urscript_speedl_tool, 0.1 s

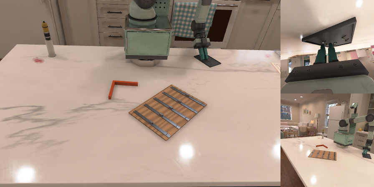R 431 627 1163, 15 64 -75, 98 0 20, 13. Camera 649, 3 62 78, 100 -4 0

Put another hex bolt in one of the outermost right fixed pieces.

speedl(in_tool([0.000, 0.000, 0.000, 0.00, 0.00, 0.00]), a=5)
rq_move(234)
